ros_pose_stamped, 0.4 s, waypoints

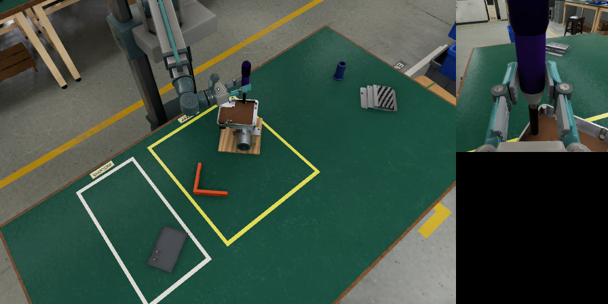R 567 39 234, 25 97 1, 97 -25 0, 29. Base. Camera 1283 -552 1185, -45 31 -84, 62 78 -5
pose: {position: {x: 0.5674, y: 0.0390, z: 0.2339}, orientation: {x: -0.557, y: -0.432, z: -0.562, w: 0.433}}
gripper: {position: 0.0287}
base: {forward: 0.0000, left: 0.0000, turn_left: 0.000}

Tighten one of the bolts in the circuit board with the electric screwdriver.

pose: {position: {x: 0.5643, y: 0.0412, z: 0.2329}, orientation: {x: -0.559, y: -0.432, z: -0.561, w: 0.432}}
gripper: {position: 0.0000}
